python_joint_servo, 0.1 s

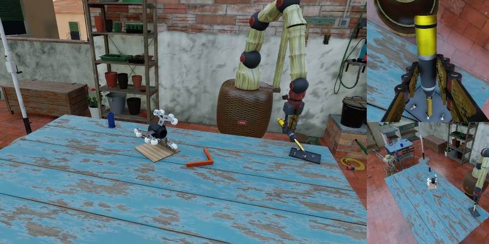R joints -35 10 45 105 18 30 -12, 320 254 92, -23 2 -97, -51 85 14, 30. Torso joints 253. Base. Camera 1643 -17 664, -89 -23 -41, -25 97 2
arm.servo_j([-0.608, 0.174, 0.787, 1.836, 0.309, 0.531, -0.216])
arm.gripper.move(0.030)
torso.move(0.253)
base.move(0.000, 0.000, 0.000)

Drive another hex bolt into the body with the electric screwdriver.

arm.servo_j([-0.607, 0.170, 0.781, 1.837, 0.304, 0.542, -0.212])
arm.gripper.move(0.000)
